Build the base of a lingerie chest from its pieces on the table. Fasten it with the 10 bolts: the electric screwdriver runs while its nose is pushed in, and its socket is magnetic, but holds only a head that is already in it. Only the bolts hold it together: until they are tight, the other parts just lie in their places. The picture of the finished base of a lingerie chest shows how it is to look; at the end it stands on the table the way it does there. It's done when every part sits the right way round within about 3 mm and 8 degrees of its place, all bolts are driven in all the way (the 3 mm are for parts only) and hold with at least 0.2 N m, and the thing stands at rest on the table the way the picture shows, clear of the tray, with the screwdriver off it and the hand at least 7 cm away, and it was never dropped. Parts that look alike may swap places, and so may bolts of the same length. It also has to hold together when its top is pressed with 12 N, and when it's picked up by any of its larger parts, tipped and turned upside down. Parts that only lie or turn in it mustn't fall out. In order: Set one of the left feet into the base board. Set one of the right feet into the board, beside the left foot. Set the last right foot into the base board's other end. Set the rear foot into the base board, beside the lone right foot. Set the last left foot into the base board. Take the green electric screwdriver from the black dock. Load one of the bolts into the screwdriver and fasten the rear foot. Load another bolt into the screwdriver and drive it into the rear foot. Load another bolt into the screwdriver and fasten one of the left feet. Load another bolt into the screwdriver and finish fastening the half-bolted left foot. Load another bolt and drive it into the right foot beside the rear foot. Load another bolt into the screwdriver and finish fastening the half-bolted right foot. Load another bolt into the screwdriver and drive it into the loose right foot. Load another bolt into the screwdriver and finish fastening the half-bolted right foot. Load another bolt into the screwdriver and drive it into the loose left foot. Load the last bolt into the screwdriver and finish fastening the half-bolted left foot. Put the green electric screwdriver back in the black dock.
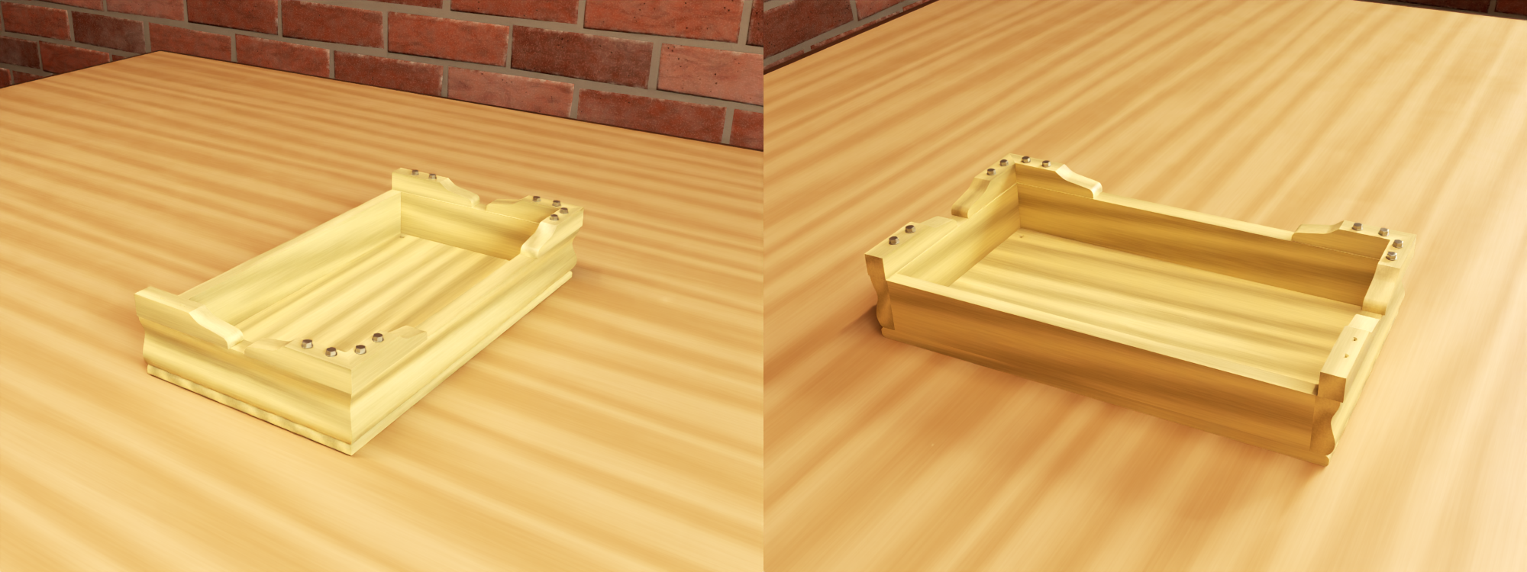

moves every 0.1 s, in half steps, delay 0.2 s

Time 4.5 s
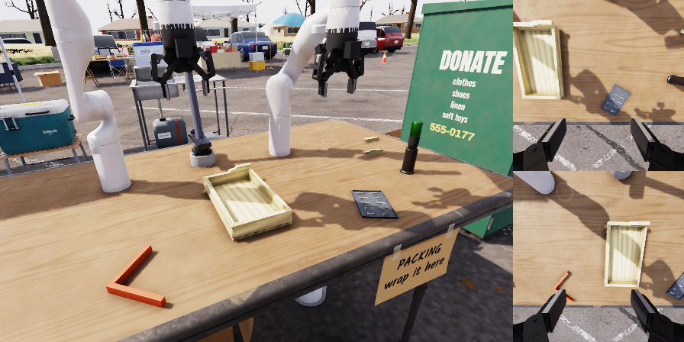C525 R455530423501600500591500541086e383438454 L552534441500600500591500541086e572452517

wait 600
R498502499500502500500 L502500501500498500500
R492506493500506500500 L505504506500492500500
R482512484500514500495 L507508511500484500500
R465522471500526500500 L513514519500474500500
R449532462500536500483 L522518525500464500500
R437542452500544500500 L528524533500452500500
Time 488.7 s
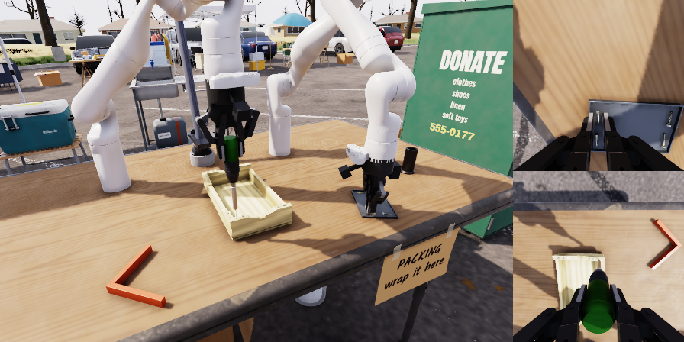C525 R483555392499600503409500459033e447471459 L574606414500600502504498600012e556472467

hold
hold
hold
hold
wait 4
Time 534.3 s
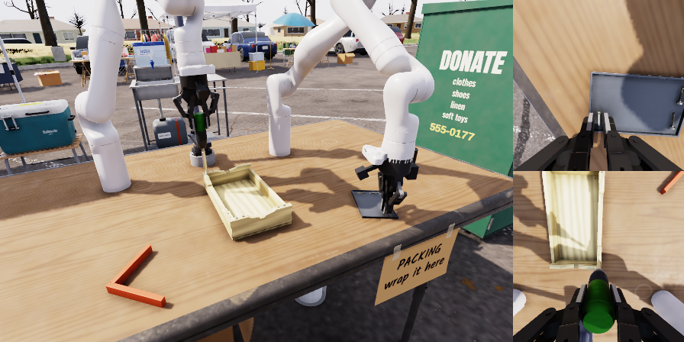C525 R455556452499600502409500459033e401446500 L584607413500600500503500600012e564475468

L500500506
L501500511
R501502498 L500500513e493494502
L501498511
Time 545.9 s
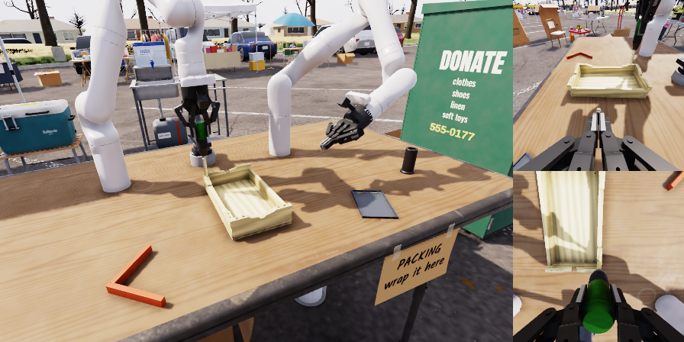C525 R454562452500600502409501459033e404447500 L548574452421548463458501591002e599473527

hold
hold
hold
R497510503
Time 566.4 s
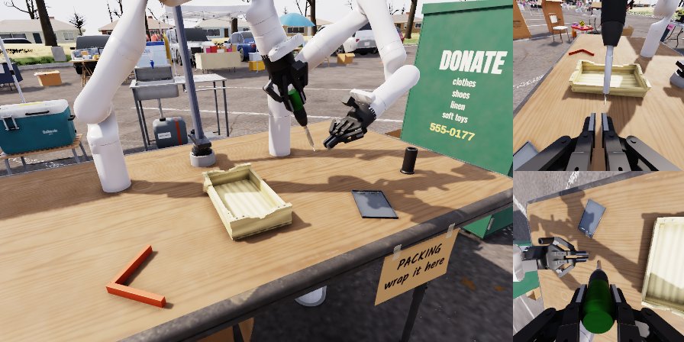C525 R523540443537591519417541462033e436460480 L552573453422551463454494589008e597471528

R400512521495500517500 L521516492546472499500
R396512521492500519500 L524518490545470497500
R395512523492500519500e442474535 L526520491545468497500e453472453
R396512521492500519500 L523518492543466496500e444470442
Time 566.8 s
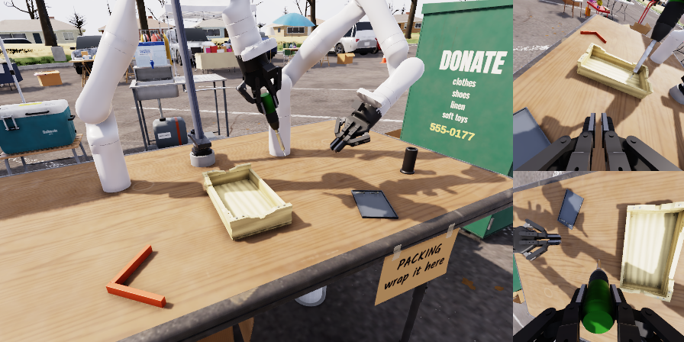C525 R503542446527595515413531461033e425454486 L557576452429562467439469573008e591465521

R395512523492500519500 L523518492543464496505e438472436
R395512525492500519500 L523518492542464493500e436478435
R395512523492500519500 L524518490540462493500e436482433
R395512523494500519500 L526518491538460492500e436488435
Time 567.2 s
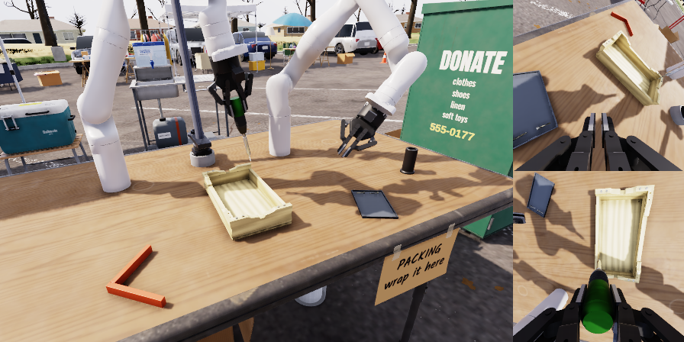C525 R481545451516598509410518460033e412448492 L562580450438573471424451542014e580460509

R404516522495500517500 L523518492538460492500e438492436
R420518518494500515500 L523518492536460492500e437498438
R440520514495500511500 L523518492534458491500e439502438
R464520508498500508500 L523518494532458491503
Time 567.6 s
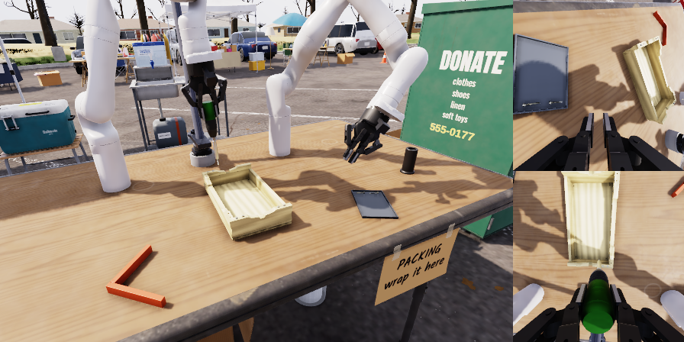C525 R460549455505600504409506459033e396443495 L567583448448582477415448504013e568458495

R480520505 L521518494529460492503e457504460
R494516500 L523518494528460491503
R498514499 L521518494526458491503
R502508499 L523518492524458488496
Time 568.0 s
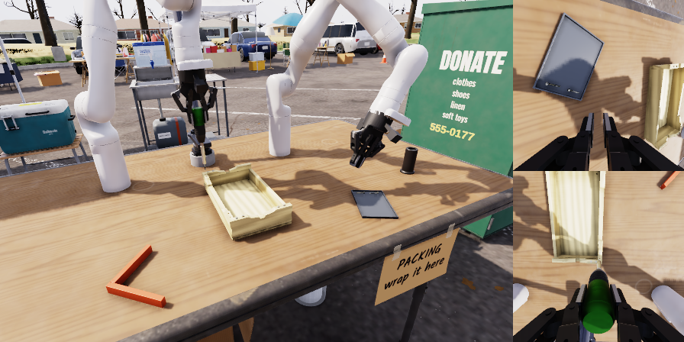C525 R453553456500600503409501459033e392442495 L572587446459589482417455466016e557458484

R500504500 L521518492524458488500
L521516492522456488500
L521516494520456487500
L521516494519456487500
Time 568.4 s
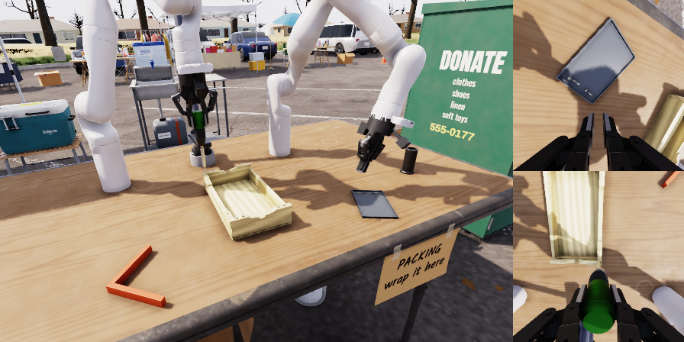C525 R453555456500600503409501459033e394443496 L577591444470595488430470435012e551460478

L521516492519456487500
L523516492517454486500
L523518494515452486500e455522462
L523518494513452483500
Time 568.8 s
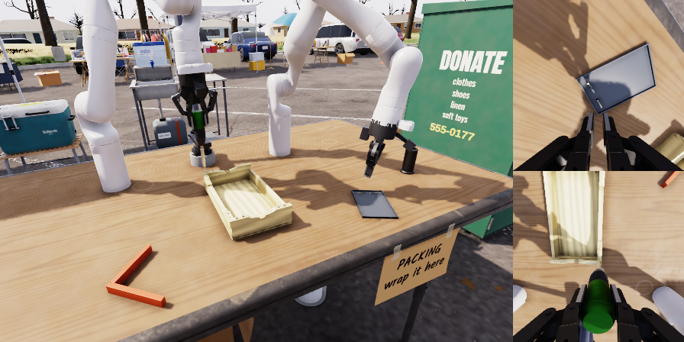C525 R453555456500600503409501459033e393443496 L582594443482598493454486412012e544462472

L521518494513456485500
L519520493510460486500
L516526494508470488500
L508528494505480491500
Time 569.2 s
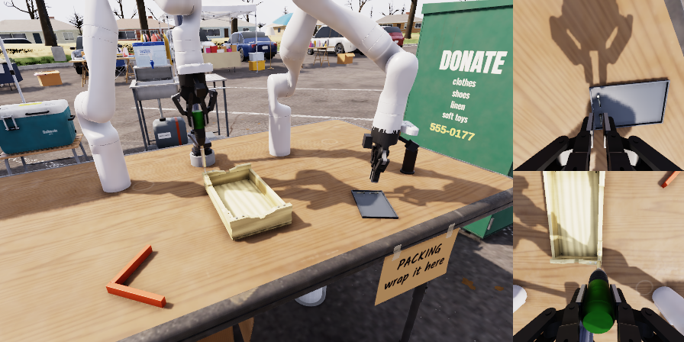C525 R453555456500600503409501459033e393443496 L587598441494600499486498401012e535468464

L504528499501490496500
L502524501501496498500
L501518502
L500508500
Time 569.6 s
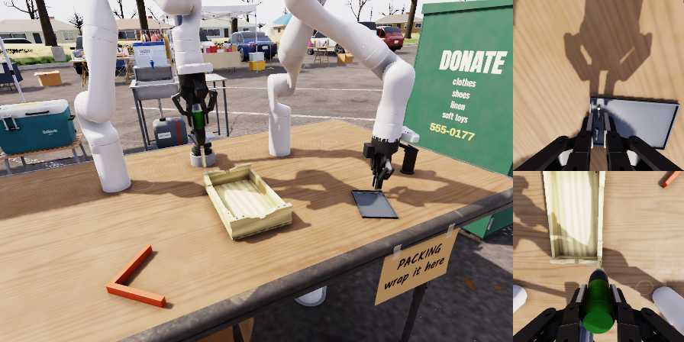C525 R453555456500600503409501459033e393443496 L589604441498600501499501400012e532473458

L502504501
hold
hold
hold
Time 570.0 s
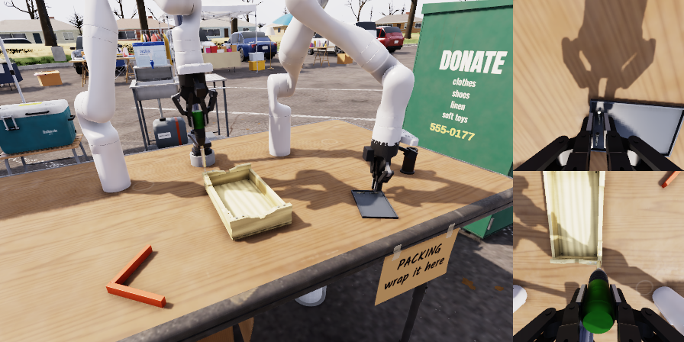C525 R453555456500600503409501459033e393443496 L588606441499600501499501400012e533474457

hold
hold
hold
hold
hold
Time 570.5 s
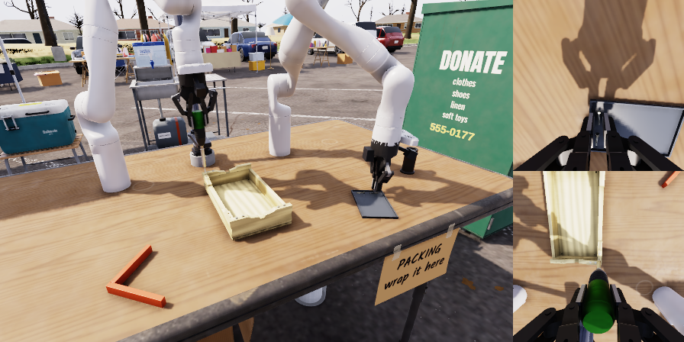C525 R453555456500600503409501459033e393443496 L589606441499600501499501400012e533474457

hold
hold
hold
hold
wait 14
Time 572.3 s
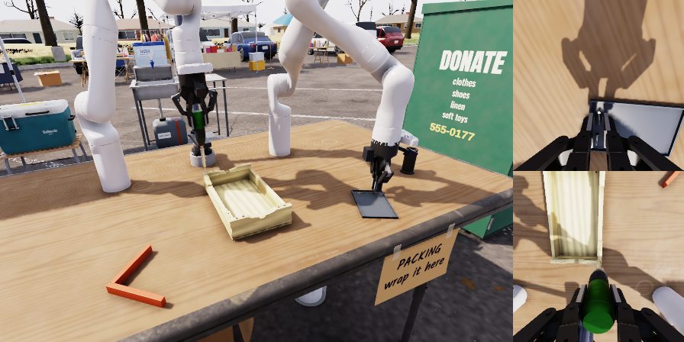C525 R453555456500600503409501459033e393443496 L589606441499600501499501400012e533474457

hold
hold
hold
hold
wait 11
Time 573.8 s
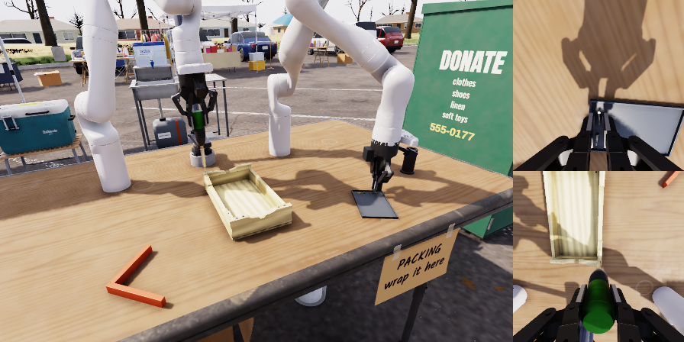C525 R453555456500600503409501459033e393443496 L589606441499600501499501400012e533474457

hold
hold
hold
hold
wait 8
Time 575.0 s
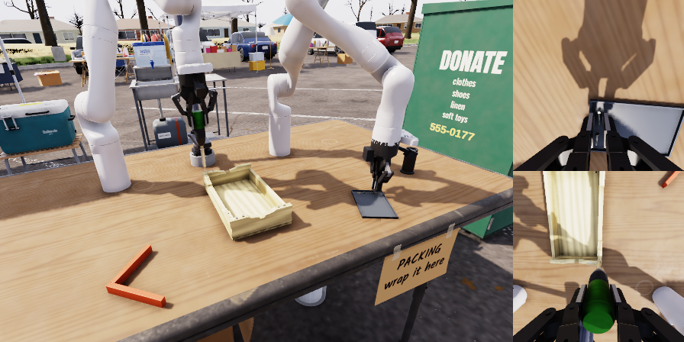C525 R453555456500600503409501459033e393443496 L589606441499600501499501400012e533474457

hold
hold
hold
hold
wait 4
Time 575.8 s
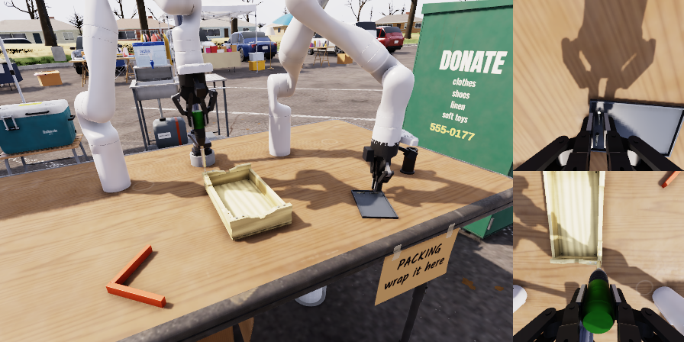C525 R453555456500600503409501459033e393443496 L589606441499600501499501400012e533474457

hold
hold
hold
hold
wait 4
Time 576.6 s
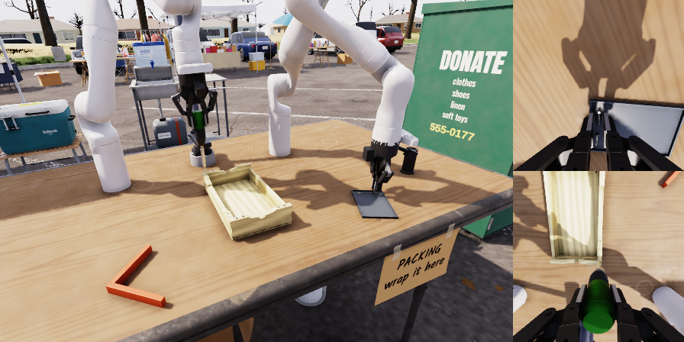C525 R453555456500600503409501459033e393443496 L589606441499600501499501400012e533474457

hold
hold
hold
hold
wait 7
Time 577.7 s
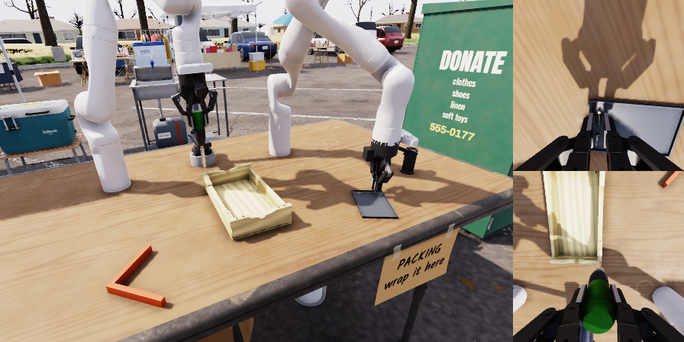C525 R453555456500600503409501459033e393443496 L589606441499600501499501400012e533474457

hold
hold
hold
hold
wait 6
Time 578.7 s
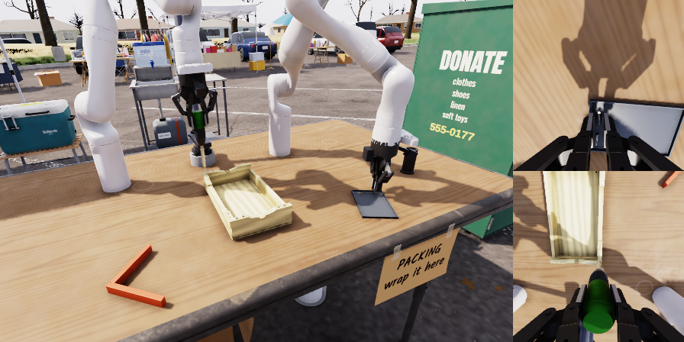C525 R453555456500600503409501459033e393443496 L589606441499600501499501400012e533474457

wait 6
R500500500 L500500500498500499500
R500502500 L498504499499500498500
R498504499 L498506499499500498500
L498510499499502498500
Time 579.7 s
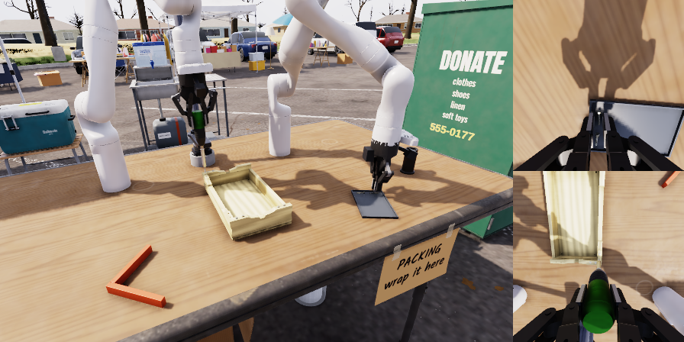C525 R453555456500600503409501459033e393443496 L589606441499600501499501400012e533474457

R500502500 L500508500
L499506498
R500502500 L500502494
L498500491
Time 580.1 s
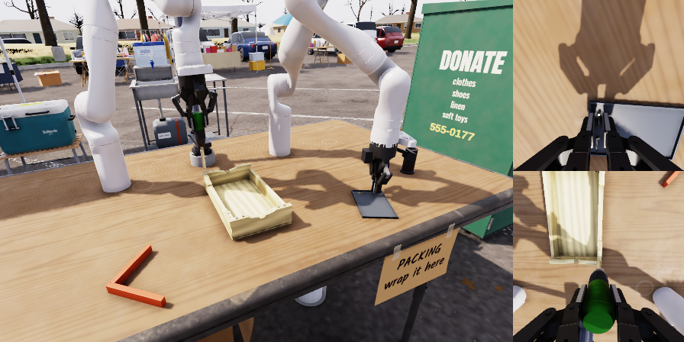C525 R453556456500600503409501459033e394443496 L588608441501600500498500400012e532474457

R501500498 L500500487
R501502498 L500500487
L499500489
R498500499 L498500491
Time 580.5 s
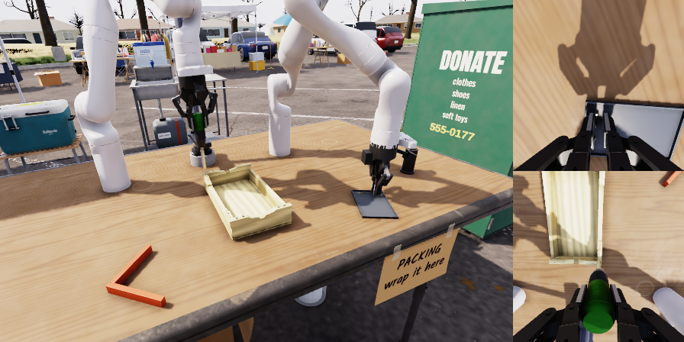C525 R453556456500600503409501459033e394443496 L588608439501600500498500400012e532475456

L501500490
R500498500 L500500492
hold
L499496498
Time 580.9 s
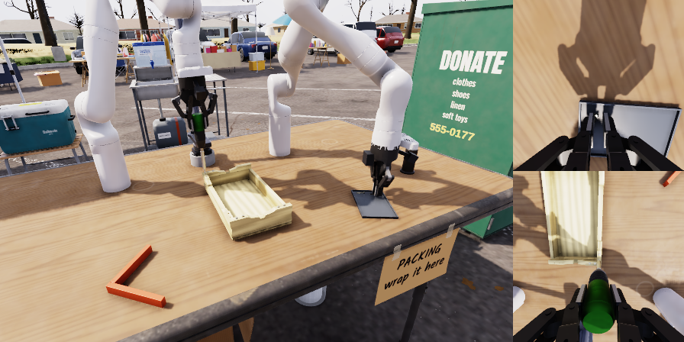C525 R453557456500600503409501459033e394443496 L588608437501600500498500400012e532476456

L498494499498502499500
L498490499498510499500
L497492503500518500503
L494494505500528500500
